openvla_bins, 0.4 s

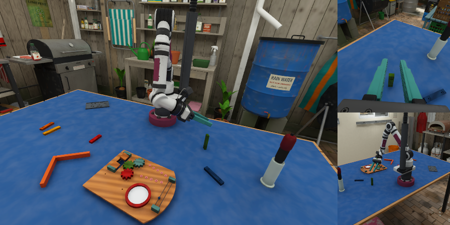R 168 40 675, 85 38 36, 16 46 -87, 27. Camera 485, 7 -89 -46

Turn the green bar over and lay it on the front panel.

120 161 144 134 144 98 89
